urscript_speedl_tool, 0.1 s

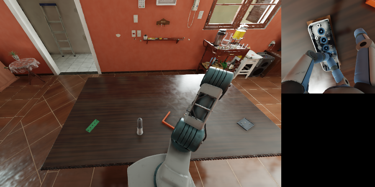R 421 764 499, 0 100 1, -43 0 90, 0, tips 0 -9 157, 97 0 156, 0 8 157, -98 0 156. Base. Head -11 44. Camera 807, 0 70 72, 100 0 0

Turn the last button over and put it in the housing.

speedl(in_tool([0.000, -0.002, 0.031, 0.00, 0.00, 0.00]), a=5)
rq_move(255)
set_thumb([0.000, 0.000, 0.000])
set_index([0.000, 0.000, 0.000])
set_middle([0.000, 0.000, 0.000])
set_ring([0.000, 0.000, 0.000])
set_base([0.000, 0.000, 0.00])
set_head([0.00, 0.00])
